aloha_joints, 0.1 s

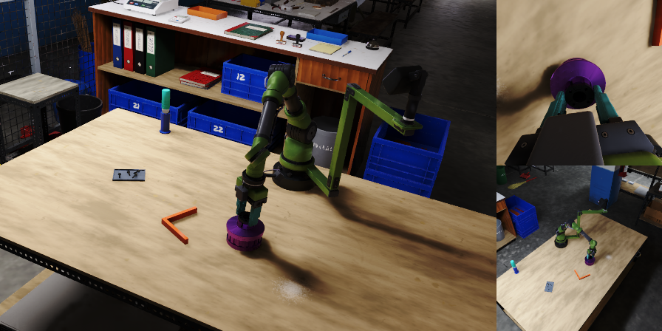R joints -30 34 22 92 -38 70 22, 323 314 94, 1 -8 -100, 29 -95 8, 52. Camera 853 1462 948, -36 -80 -47, -93 36 10
[-0.520, 0.594, 0.390, 1.607, -0.661, 1.227, 0.388, 0.56]

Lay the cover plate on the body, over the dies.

[-0.514, 0.591, 0.388, 1.623, -0.658, 1.209, 0.393, 0.50]
